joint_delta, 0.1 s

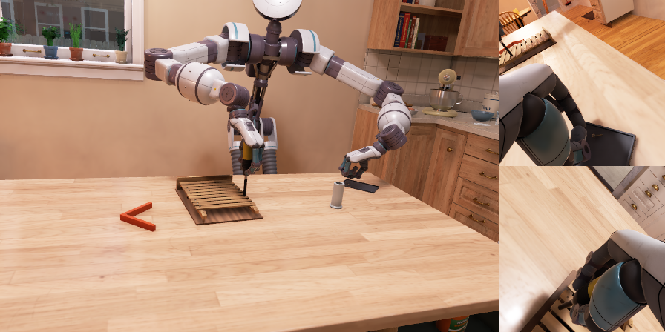R joints 95 54 -85 89 66 -54 21, 810 -309 143, -9 -9 -99, 94 33 -11, 21, tips 21 39 152, 33 79 154, 9 81 154. L joints 80 50 -79 83 117 -66 -74, 642 212 32, -18 -9 -98, 8 99 -10, 0, tips 24 -50 133, 28 -65 136, 9 -55 87. Torso joints 490. Base. Camera 2050 -702 539, -91 30 -29, 29 96 8

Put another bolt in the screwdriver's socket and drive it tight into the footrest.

R497500499498498503500485t500522492i499493498m500487494 Lt500499500i500502499m500500500 B500500500
